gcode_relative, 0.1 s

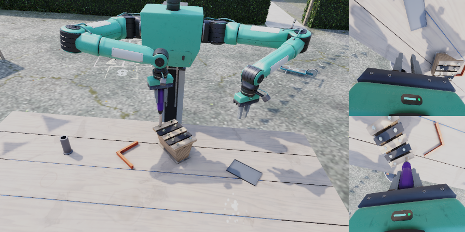R 450 -18 1047, 0 0 -100, 42 -91 0, 28. L 480 372 1013, -1 0 -100, 50 -86 0, 22. Base. Camera 1412 95 1659, -81 -4 -59, -7 100 4

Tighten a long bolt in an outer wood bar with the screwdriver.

T1 G91 G1 X0.2 Y-0.4 Z-1.2 A0.0 B0.0 C0.0 S0.4
T2 G91 G1 X0.0 Y0.0 Z0.0 A0.0 B0.0 C0.0 S22.9
